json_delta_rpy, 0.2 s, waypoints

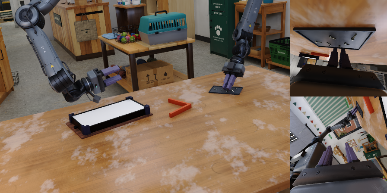R 166 -185 191, -27 95 17, -39 6 -92, 42. L 86 331 29, 46 -54 -70, 76 65 0, 12. Base. Camera 1551 -229 583, -93 10 -35, 14 98 -10

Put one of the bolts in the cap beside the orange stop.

{"right": {"position": {"x": 0.0, "y": 0.0, "z": 0.1}, "rotation": {"roll": -0.4, "pitch": -0.2, "yaw": -0.1}}, "left": {"position": {"x": -1.0, "y": -0.5, "z": -6.0}, "rotation": {"roll": 0.1, "pitch": 0.0, "yaw": 0.0}}, "base": {"forward": 0.0, "left": 0.2, "turn_left": 0.0}}
